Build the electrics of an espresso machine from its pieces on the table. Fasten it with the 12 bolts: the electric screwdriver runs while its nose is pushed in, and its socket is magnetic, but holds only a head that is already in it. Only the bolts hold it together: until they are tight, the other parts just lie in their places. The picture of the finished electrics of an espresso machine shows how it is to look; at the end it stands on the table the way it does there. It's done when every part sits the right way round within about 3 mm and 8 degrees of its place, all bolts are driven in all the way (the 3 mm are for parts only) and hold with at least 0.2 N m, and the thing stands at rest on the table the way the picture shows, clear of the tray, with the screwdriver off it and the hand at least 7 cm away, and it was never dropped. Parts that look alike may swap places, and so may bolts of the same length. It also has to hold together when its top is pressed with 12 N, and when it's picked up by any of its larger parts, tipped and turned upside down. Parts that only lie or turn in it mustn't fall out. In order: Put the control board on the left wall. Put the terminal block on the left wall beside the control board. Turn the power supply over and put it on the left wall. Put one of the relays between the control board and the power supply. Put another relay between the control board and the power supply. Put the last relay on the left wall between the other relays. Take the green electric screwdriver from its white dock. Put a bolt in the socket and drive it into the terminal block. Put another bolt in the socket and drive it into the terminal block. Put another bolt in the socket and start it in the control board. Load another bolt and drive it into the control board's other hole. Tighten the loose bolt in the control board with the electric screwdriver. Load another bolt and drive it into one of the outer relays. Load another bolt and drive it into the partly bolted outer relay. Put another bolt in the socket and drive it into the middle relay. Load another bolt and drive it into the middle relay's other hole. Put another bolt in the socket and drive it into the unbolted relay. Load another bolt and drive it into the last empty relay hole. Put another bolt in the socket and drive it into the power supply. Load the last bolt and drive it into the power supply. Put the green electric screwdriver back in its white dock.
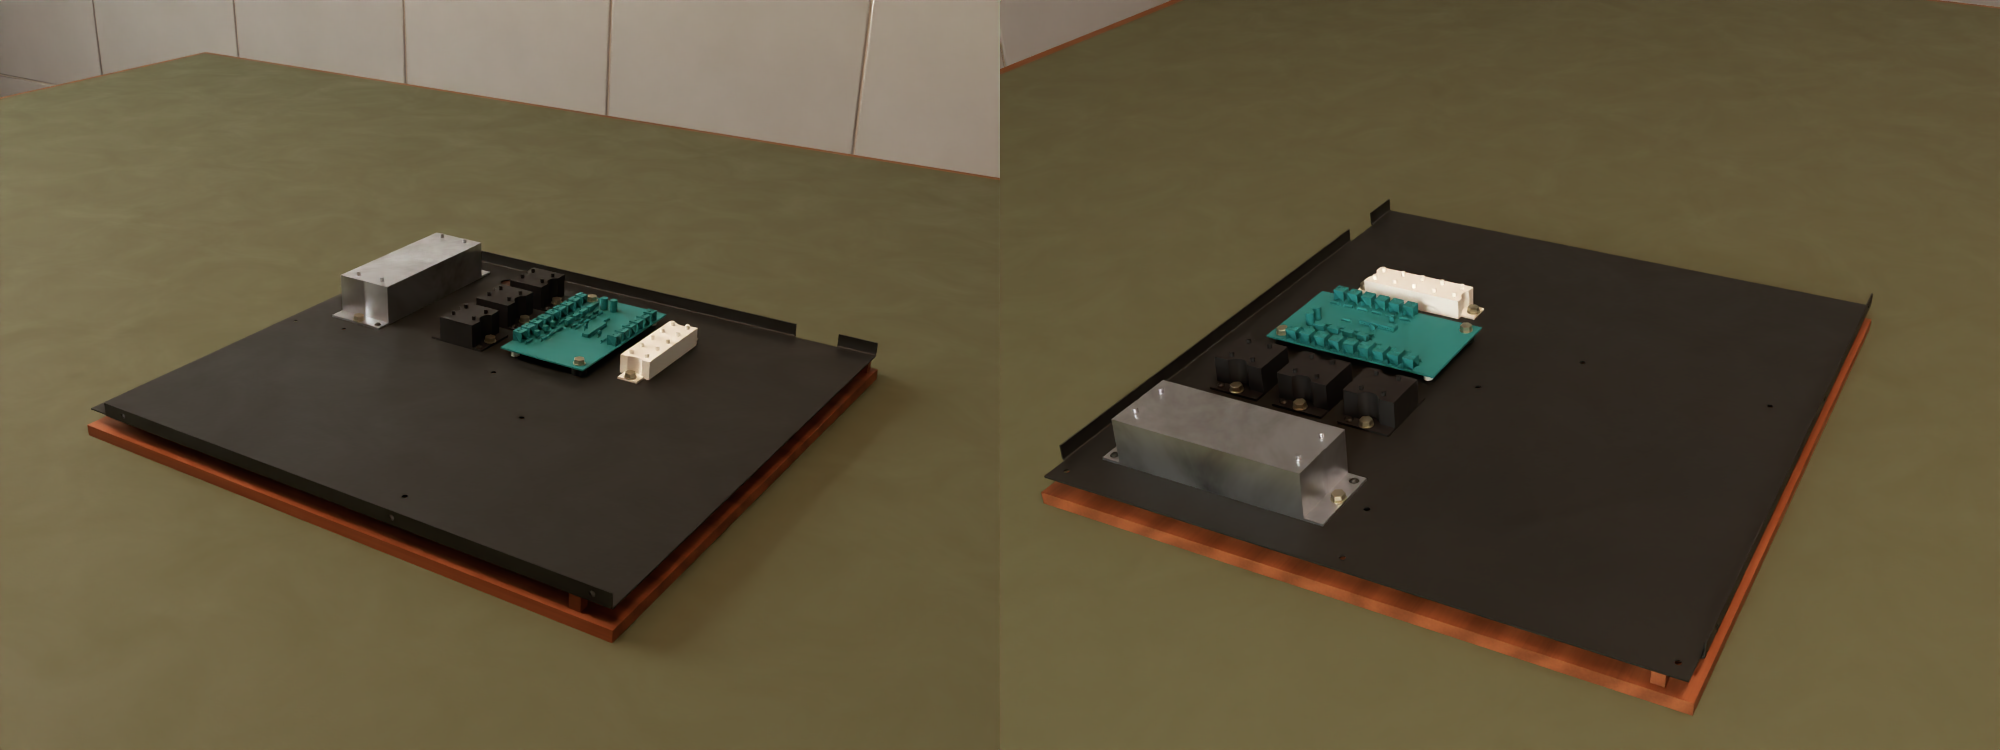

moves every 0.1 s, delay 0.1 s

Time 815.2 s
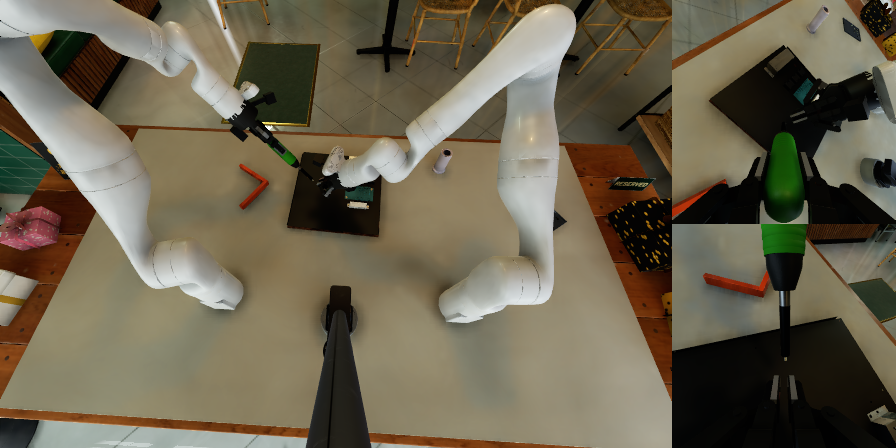C565 R491686376447578533539488591008e591573368 L460656386557581488548455425032e411538337

R506494500494493501500
R505494499495493501500
R504495500496494501500
R502496499496495501500
R502496499497495501500
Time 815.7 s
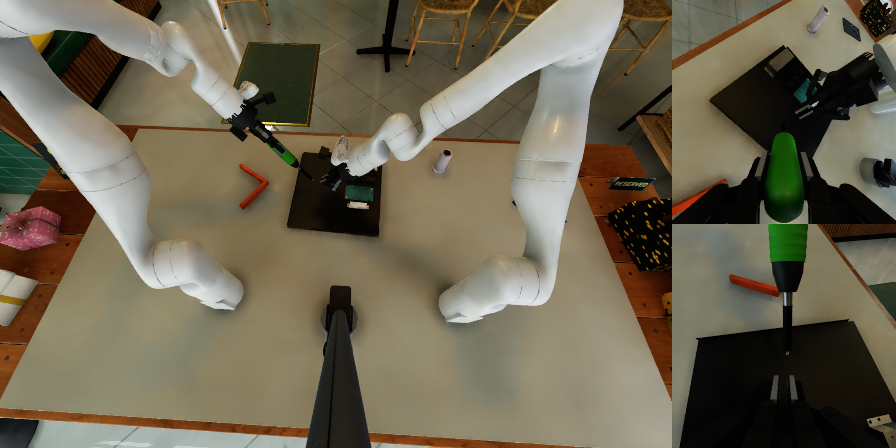C565 R494683375442579518527498596008e594562358 L460656386557581488548455425032e411538337

R502496501498497501500
R501498501498498501500
R500499500
hold
hold
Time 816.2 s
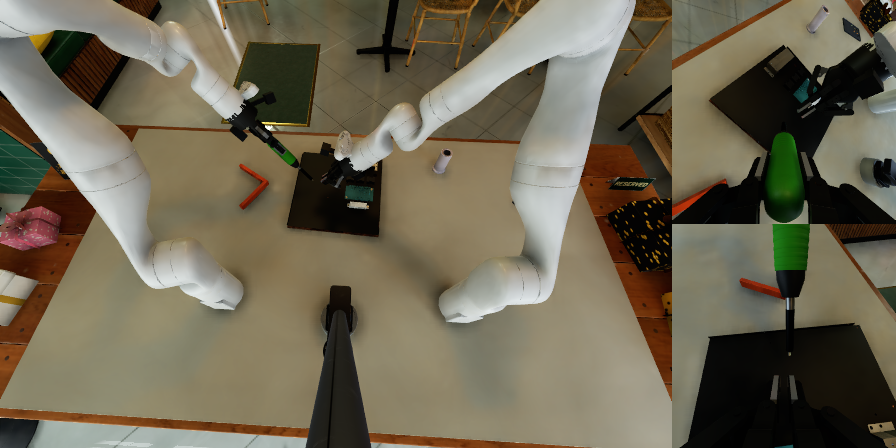C565 R494681375440579511521502598008e586553350 L460656386557581488548455425032e411538337

hold
hold
hold
hold
hold
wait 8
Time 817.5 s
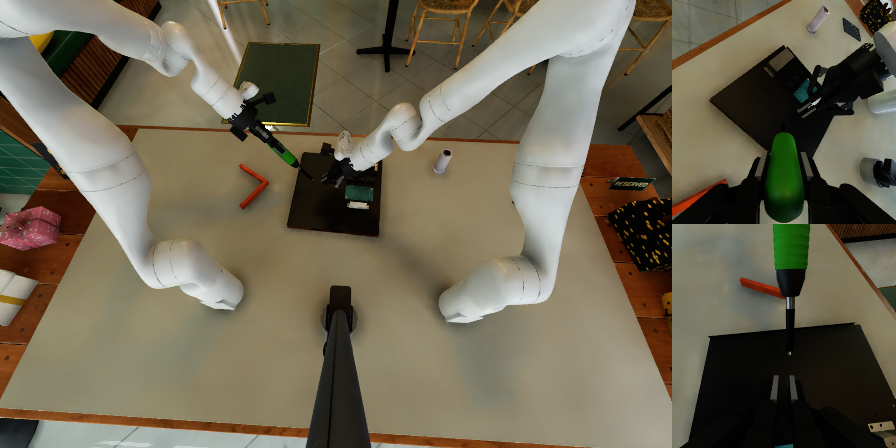C565 R495681375440579511521502598008e585553350 L460656386557581488548455425032e411538337

hold
hold
hold
hold
hold
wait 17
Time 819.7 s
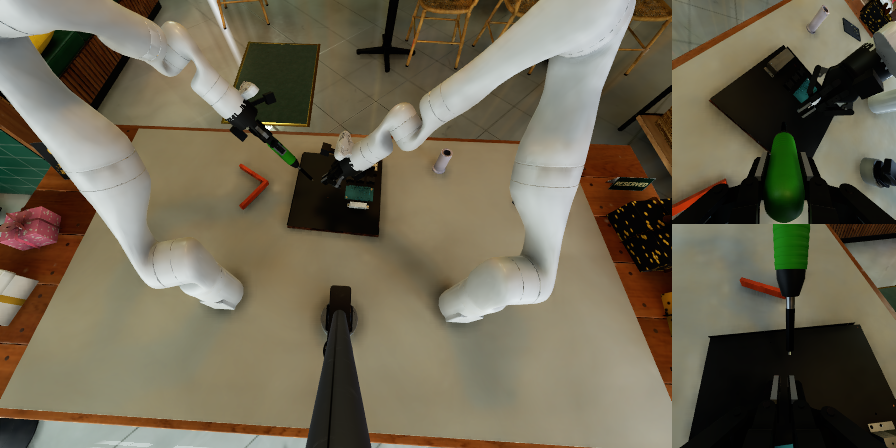C565 R495681375440579511521502598008e585553350 L460656386557581488548455425032e411538337

hold
hold
hold
hold
hold
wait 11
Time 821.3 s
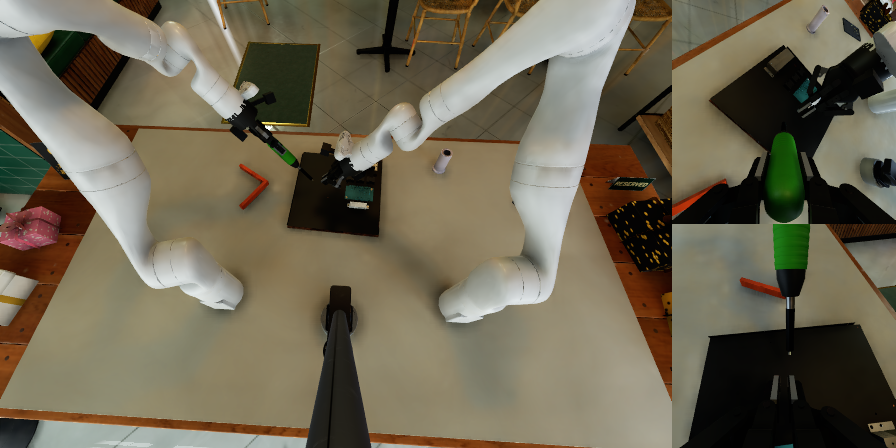C565 R495681375440579511521502598008e585553350 L460656386557581488548455425032e411538337

hold
hold
hold
hold
hold
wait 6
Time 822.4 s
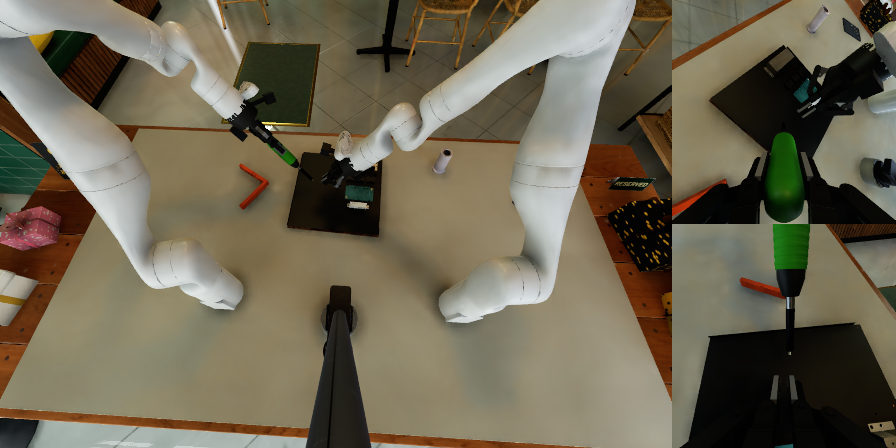C565 R495681375440579511521502598008e585553350 L460656386557581488548455425032e411538337

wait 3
R502500500500500499506 L501499500
R507501500499501499500 L506499500500500502500
R514501500498502499500 L514498501501500503500
R528503500497504498500 L525497502502500506500
R540502500495506497496 L534497503502500508500
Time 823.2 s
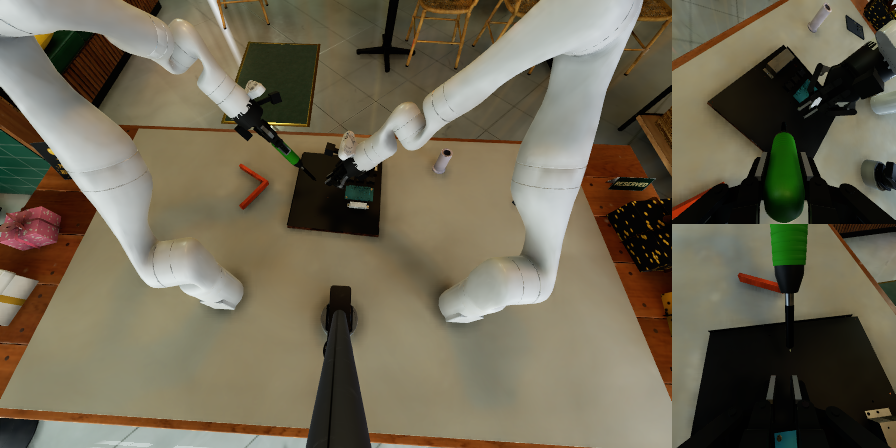C565 R499682375441580511524504597014e585552348 L464656386554583489550457424032e413538336

R549503499494507496500 L541496503502500509500
R551504499494508496500 L541497504502500509500
R552506498493508496500 L541497504503500509500
R552505499493508495500 L540497504503500509500
R554505499494508495500e501491486 L540496504503500509500
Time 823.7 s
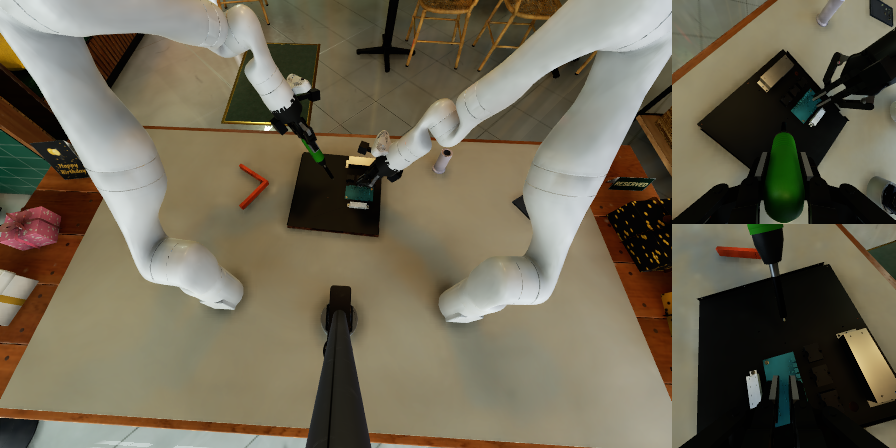C565 R526684374448585510538512592010e590545340 L485655388539592492556469423032e427537335

R554505499494509495500 L540496504502500510500
R553505498494509495500 L543496503502500510500
R552504497494508495500 L545496503503500510500
R552503497494508495500 L546497502503500511500
R552503496494509495500 L546497502503500511500
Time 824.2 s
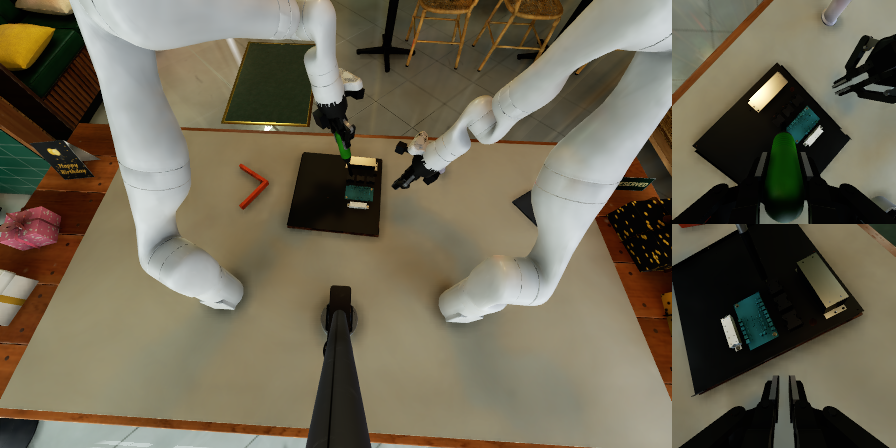C565 R555686373457590508553518583010e593542334 L509653389521598496560484422032e446541337

R552503496495509495500 L545498503503500510500
R553503495495509494500 L540499505503500509500
R553503496495509494500 L532502504502500507500
R553504497495509495500 L523503502501500505500
R554504496495509495500e506503505 L513503501
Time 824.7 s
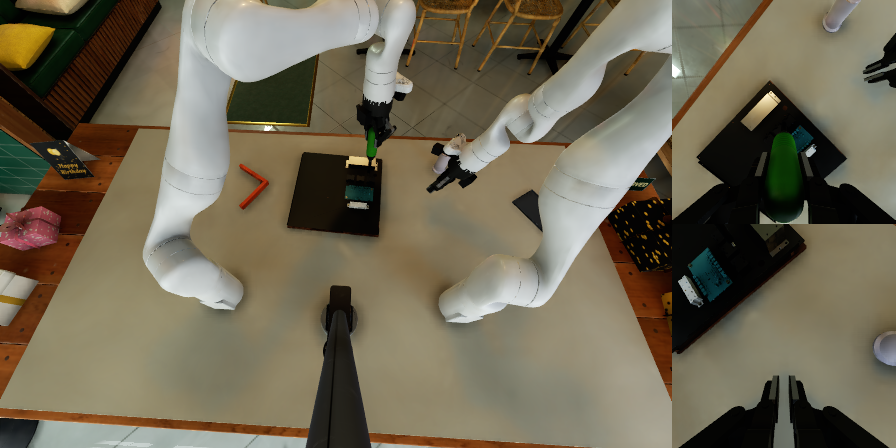C565 R583687370467594506568520570010e598541331 L529653391504600500562498422032e470552340

R554504494495509495500 L506503501
R552504492496509494500 L501502502501500500500
R551504491496510494500
R551503492497510494500 L500498499
R551504491497510495500
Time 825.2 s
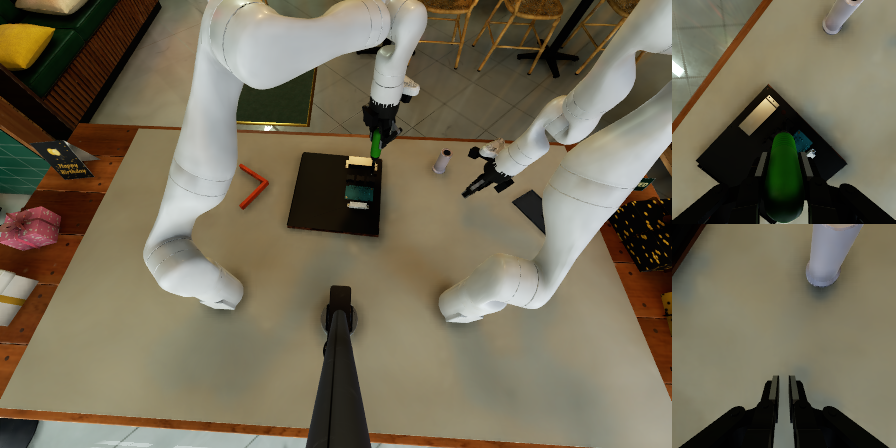C565 R612689365476597504582518555010e603542332 L532654391502600501562499422032e474555341

R551504492497509495500
R552503492497509494500e509508509
R552502492497510494500
R553501490497510495500
R554501490497510495500
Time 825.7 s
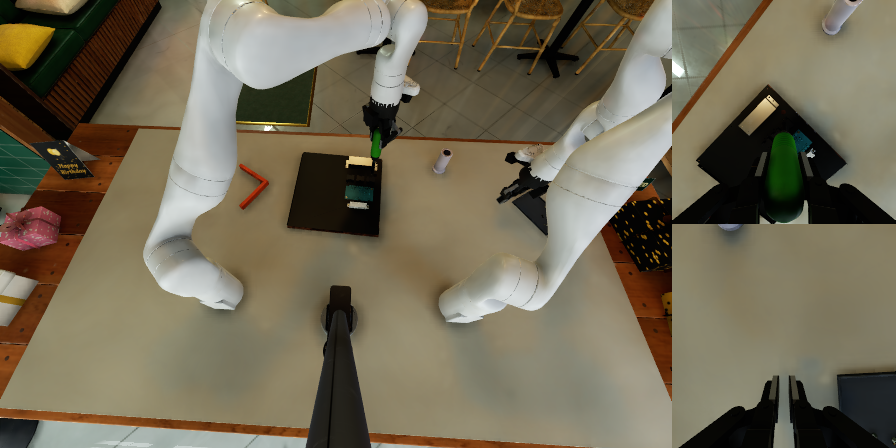C565 R640690360486599502592512538010e610546335 L532653391502600501562499422032e474555340

R553501490498510494500
R551503489498509494500
R549505489498509494500
R540508491499508496500e515513510
R531509492500506496500
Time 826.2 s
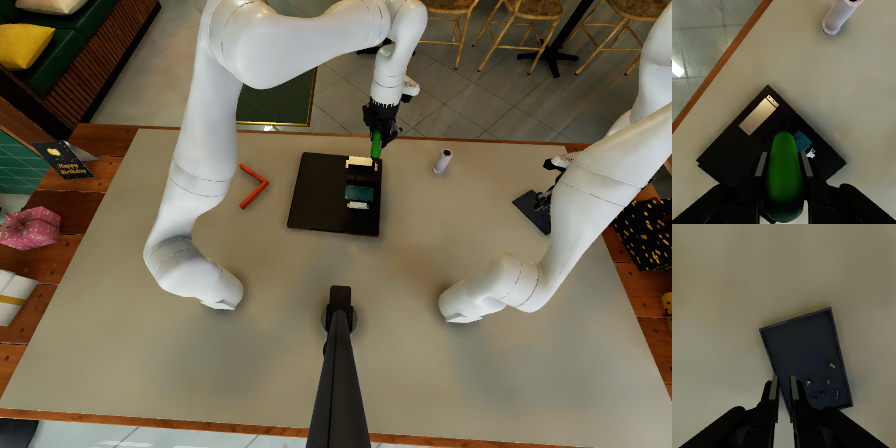C565 R667692354496600500598504521010e620551338 L532654391502600501562499422032e474555340

R518508495500503497500
R508506498500502499500
R502503500
hold
hold
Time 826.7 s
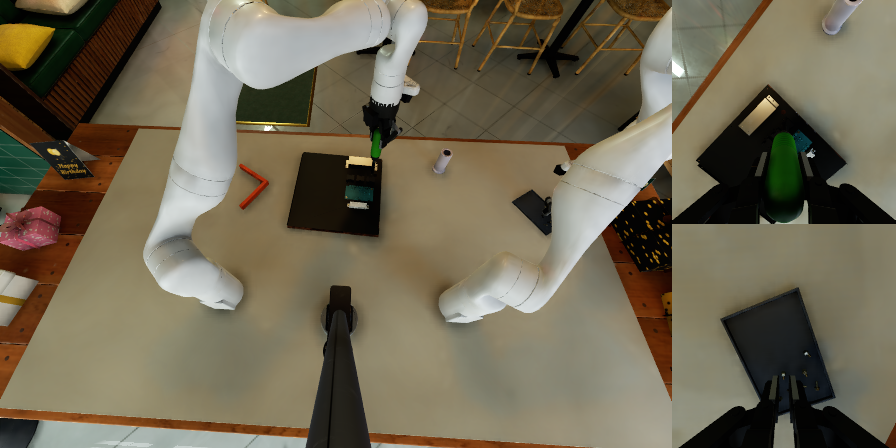C565 R674695352498600500599502516010e625555341 L532654391502600501562499422032e474555340

hold
hold
hold
R500500500
hold
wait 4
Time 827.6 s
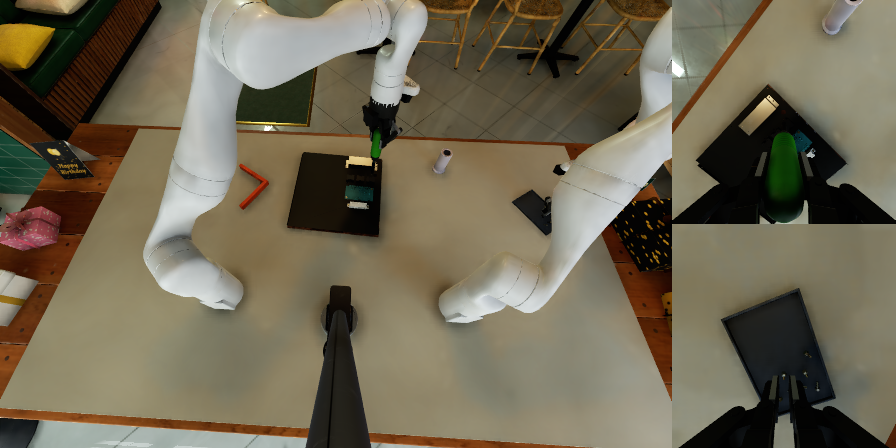C565 R674695352498600500599502516010e625555341 L532654391502600501562499422032e474555340

hold
hold
hold
hold
hold
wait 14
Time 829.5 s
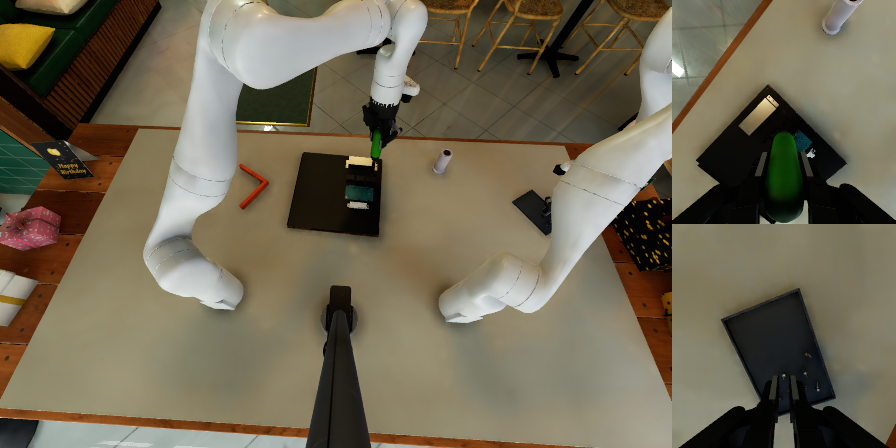C565 R674695352498600500599502516010e625555341 L532654391502600501562499422032e474555340

hold
hold
hold
hold
hold
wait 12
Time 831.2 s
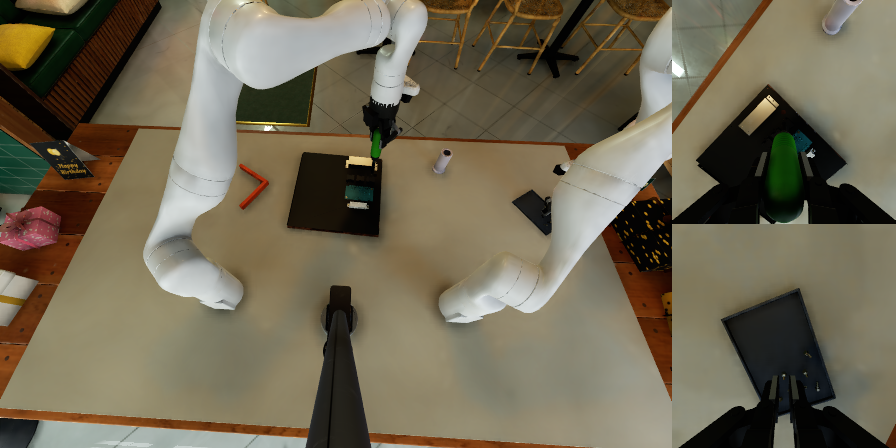C565 R674695352498600500599502516010e625555341 L532654391502600501562499422032e474555340

hold
hold
hold
hold
hold
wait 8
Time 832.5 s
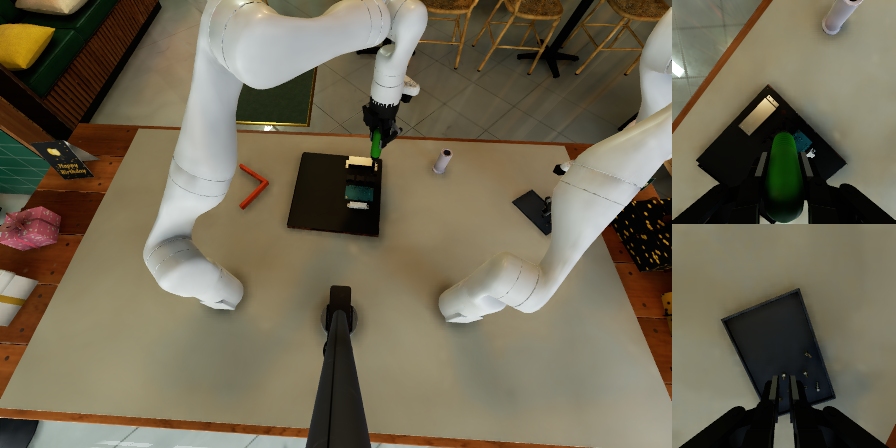C565 R674695352498600500599502516010e625555341 L532654391502600501562499422032e474555340

hold
hold
hold
hold
hold
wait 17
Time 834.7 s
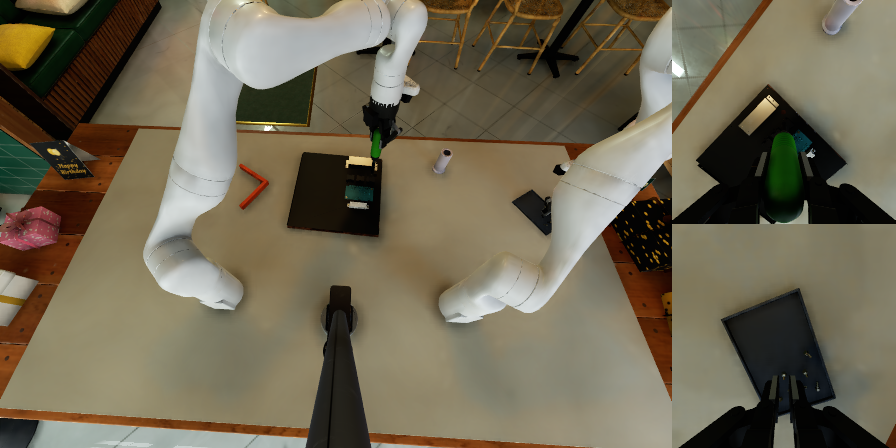C565 R674695352498600500599502516010e625555341 L532654391502600501562499422032e474555340

hold
hold
hold
hold
hold
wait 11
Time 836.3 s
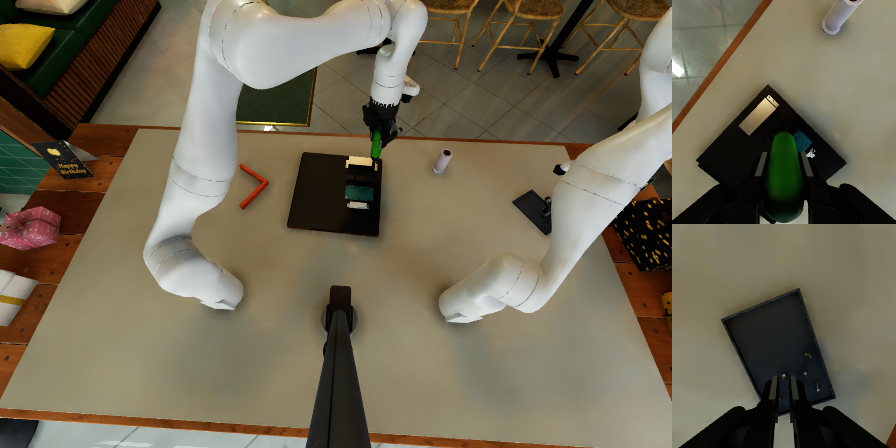C565 R674695352498600500599502516010e625555341 L532654391502600501562499422032e474555340

hold
hold
hold
hold
hold
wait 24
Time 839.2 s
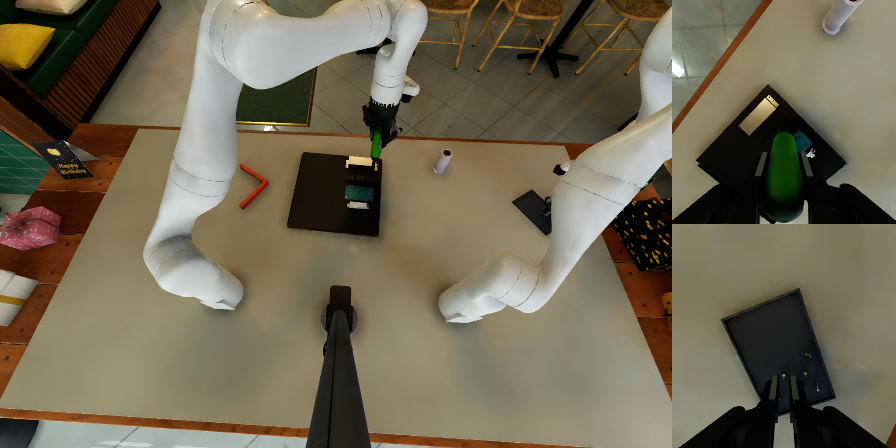C565 R674695352498600500599502516010e625555341 L532654391502600501562499422032e474555340

hold
hold
hold
hold
hold
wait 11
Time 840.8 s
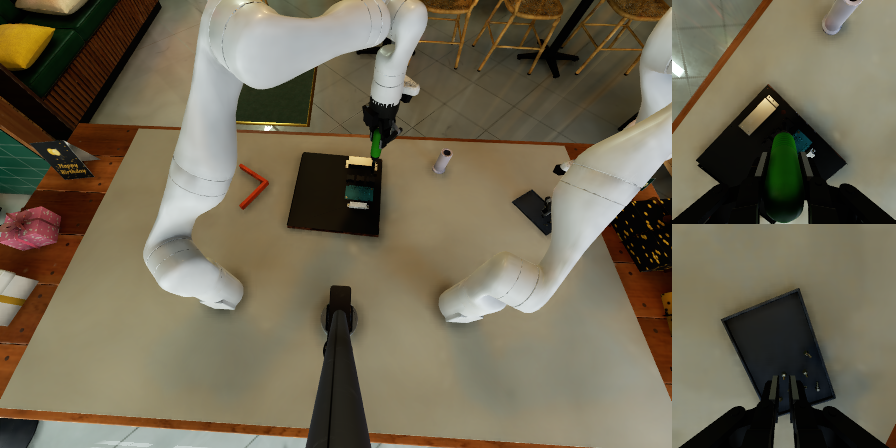C565 R674695352498600500599502516010e625555341 L532654391502600501562499422032e474555340

hold
hold
hold
hold
hold
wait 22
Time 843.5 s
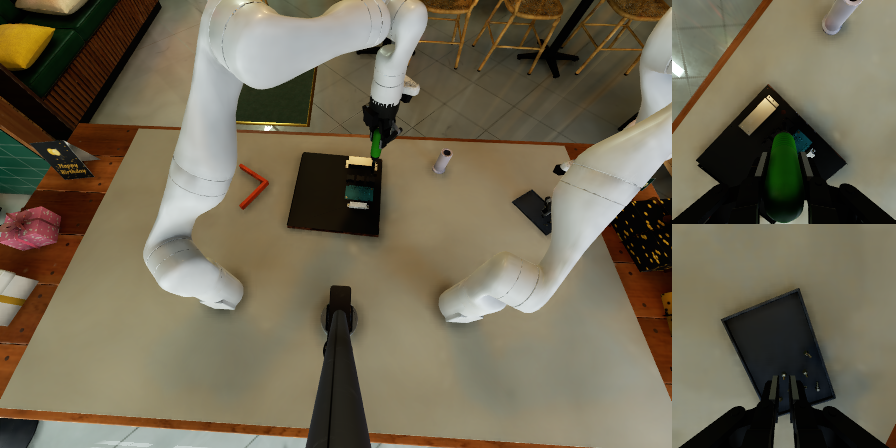C565 R674695352498600500599502516010e625555341 L532654391502600501562499422032e474555340

hold
hold
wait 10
L500500500
R500502500 L500501501
R500504500500501500500 L500503501
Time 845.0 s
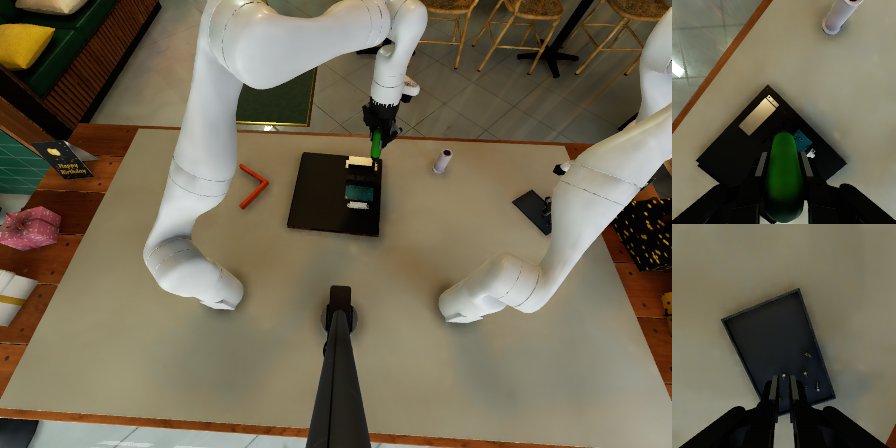C565 R674695352498600500599502516010e625555341 L532654391502600501562499422032e474555340

R500507500 L500507501
R500509500500502500500 L500509501
R500510500 L500508501
R500508500500501499500 L499506501
R500505500 L499504500
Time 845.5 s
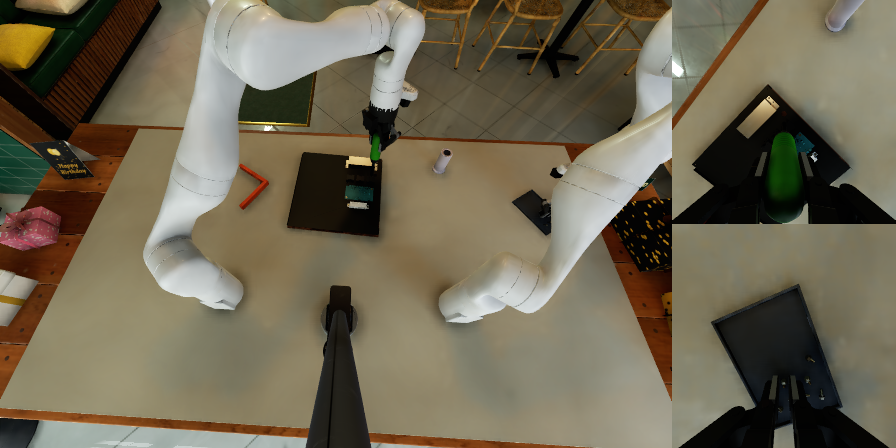C565 R674699352499600500599502513010e626557342 L532658391502600501562499422032e475556341

R499504501
R500502501500500500500 L501501499
R500501500500500500503 L500502499e503500497
R500501500500500500496 L500504499
L500503500
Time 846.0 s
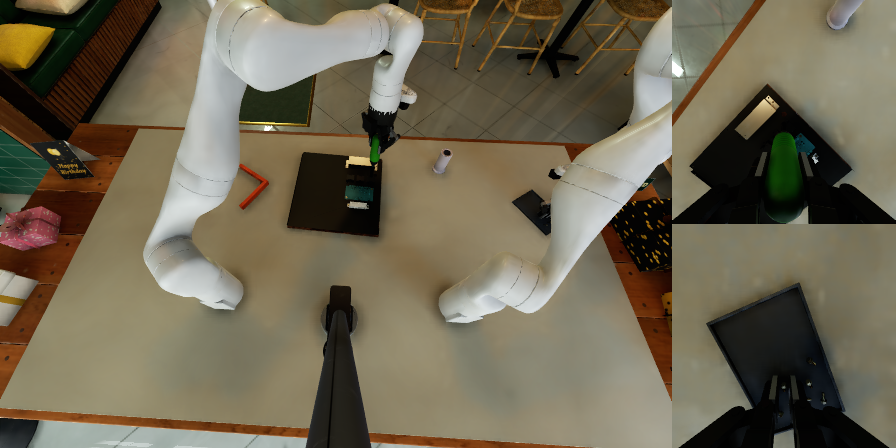C565 R674700352499600500599501513011e627558343 L532660391502600501562499422032e475557341

L500503500
hold
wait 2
R499500501
R499499502
R498499503
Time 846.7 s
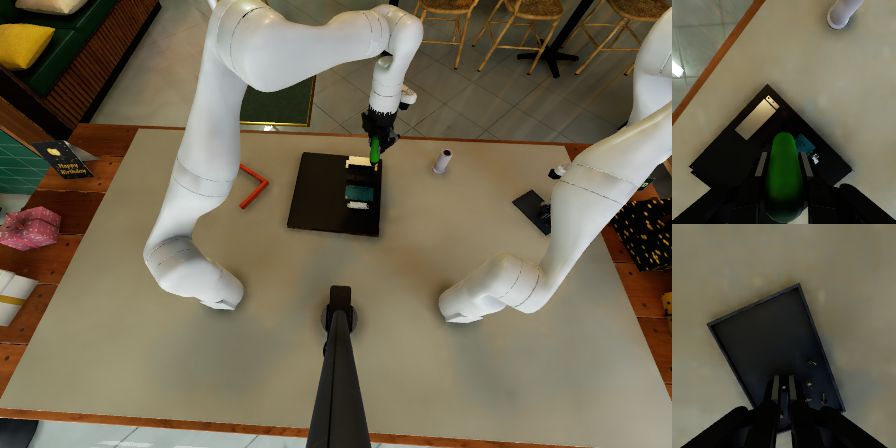C565 R674700353499600500599501513007e627558343 L532660391502600501562499422032e475557341

R499500503500500500504
hold
R500500500
R501499496
R501499493
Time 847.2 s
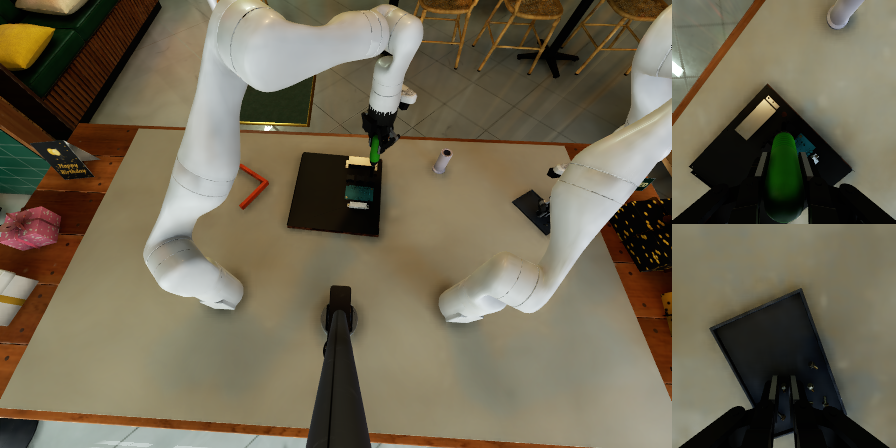C565 R673700353499600500599501513011e626558344 L532660391502600501562499422032e475557341

R502500491
R501500493
R501499495
hold
hold
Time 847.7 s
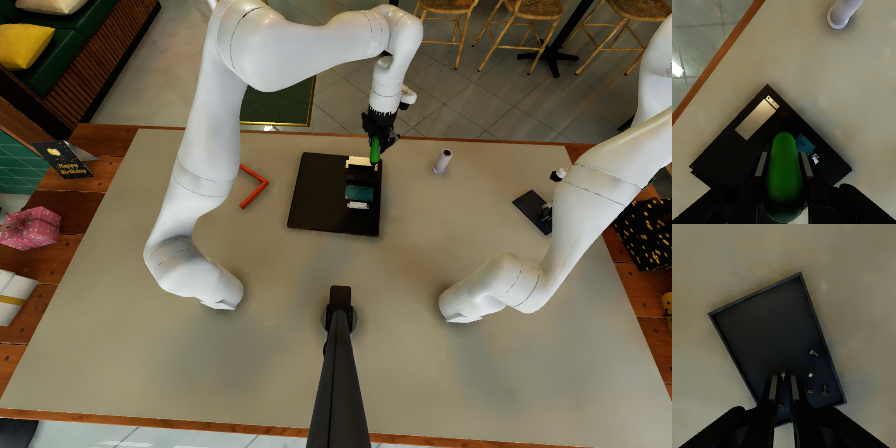C565 R674700350499600500599501513011e627557342 L532660391502600501562499422032e475557341

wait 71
L500501500
L500500500
L500498500
L499496500
hold
L500498500
L501501499
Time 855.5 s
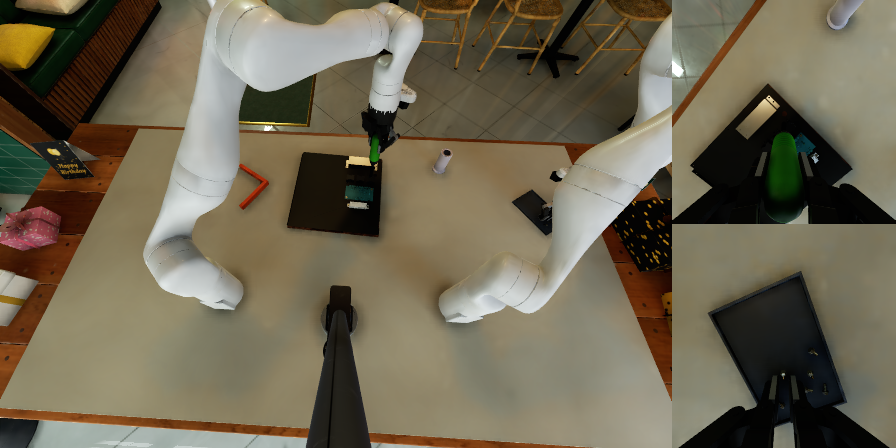C565 R674700350499600500599501513011e627557342 L532659391502600501562499422032e475556341

L501502499
L501503499
L500503500
hold
L500500501
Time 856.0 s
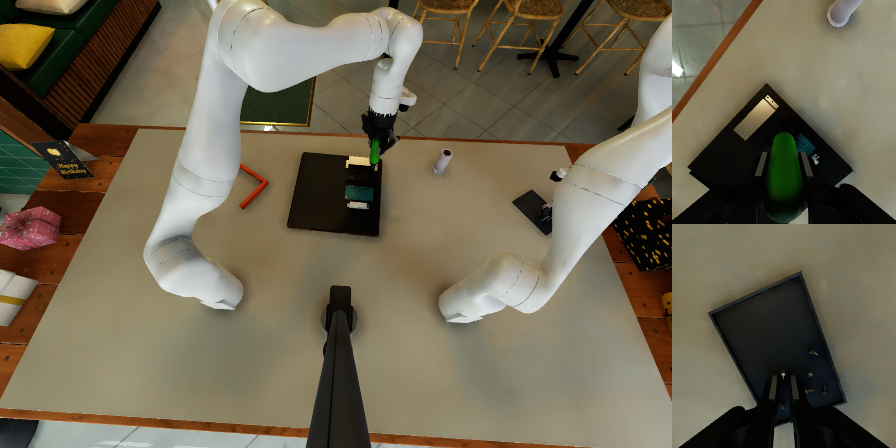C565 R674700350499600500599501513011e627557342 L532661391502600501562500422032e476557341

hold
hold
hold
hold
hold
hold
hold
hold
hold
hold
hold
L500500500
L500501500
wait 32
R500501500 L500502500
R500501500500499500500 L500503500
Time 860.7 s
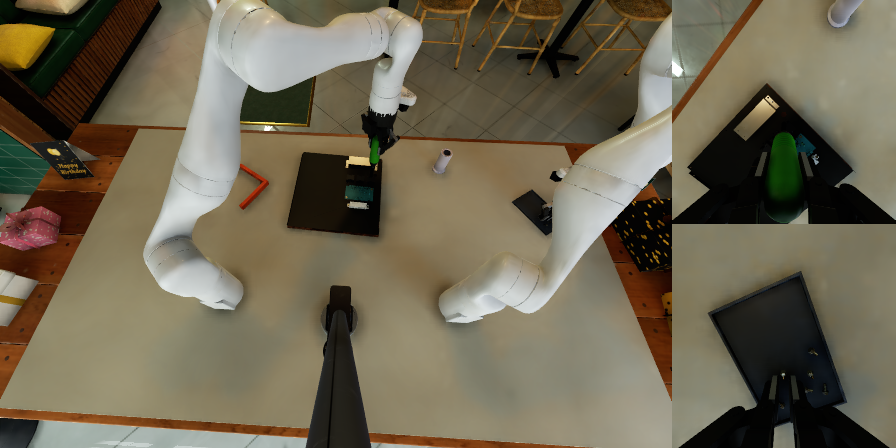C565 R674700350499600500599501513011e627557342 L532661391502600501562499422032e476557341

R500502500 L500505500
R501502499500499500500 L500506500
L500506500
R500502499
hold
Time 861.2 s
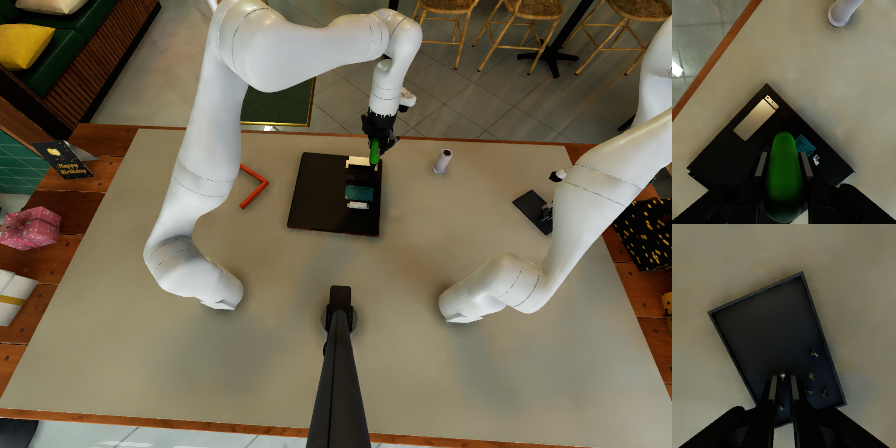C565 R674700350499600500599501514011e628557341 L532662391502600501562499422032e476557341

R500502499500500500495 L500505500
R500502499500500500495
R500502499499500500495 L500506499
R500502499499500500494
hold
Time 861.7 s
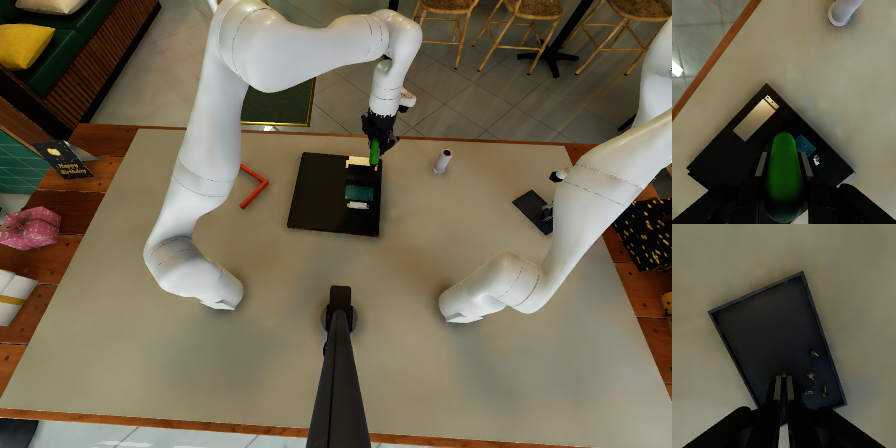C565 R674700350499600500599501515003e628557341 L532662391502600501562499422032e476557341

hold
L500505500
hold
hold
hold
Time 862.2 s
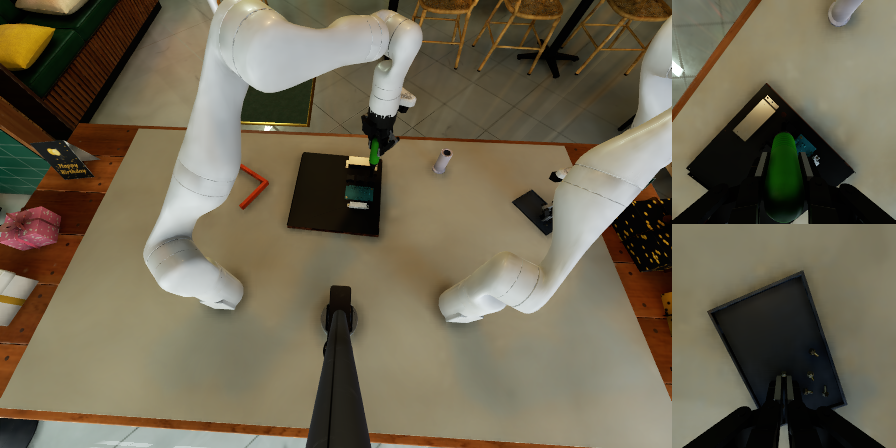C565 R674700350499600500599501515002e628557342 L532662391502600501562500422032e476557341

hold
L501505500
hold
hold
L500505499
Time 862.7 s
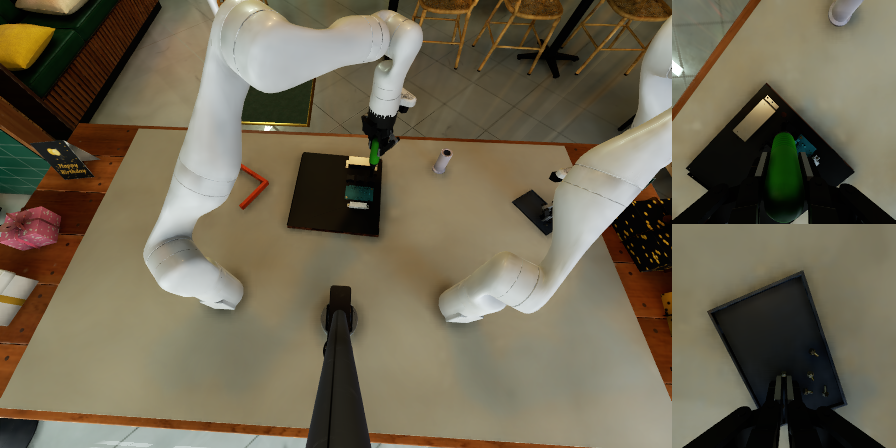C565 R674700350499600500599501515002e628557342 L532662391502600501562500422032e476558342

hold
hold
hold
L500506500
hold
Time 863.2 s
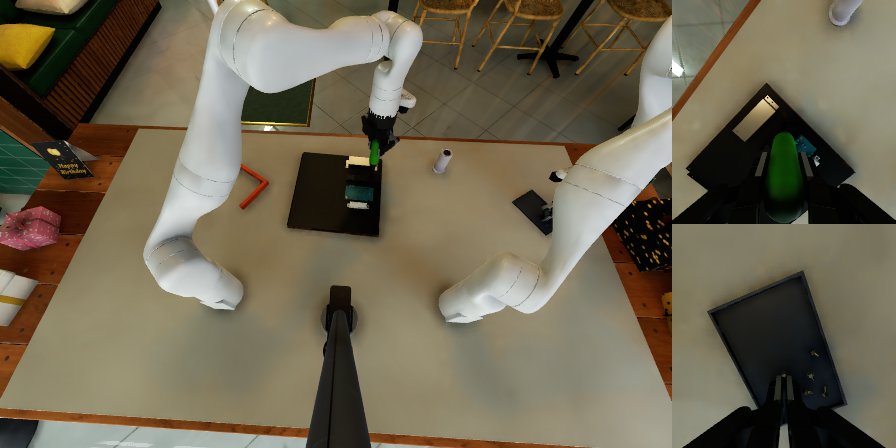C565 R674700350499600500599501515002e628557342 L532662391502600501562500422032e476557341

hold
hold
hold
hold
hold
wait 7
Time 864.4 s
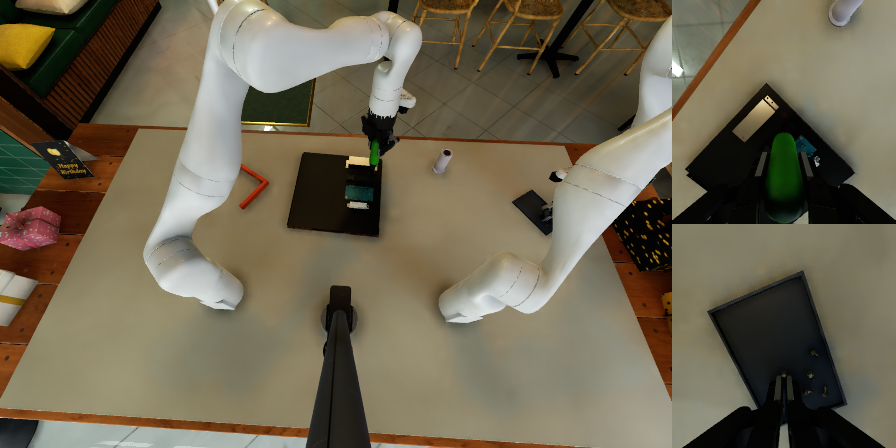C565 R674700350499600500599501515002e628557342 L532663391502600501562499422032e476557341

hold
hold
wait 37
R500499499 L500503500
R499494500 L499499500
R494487502500499500500 L499492500
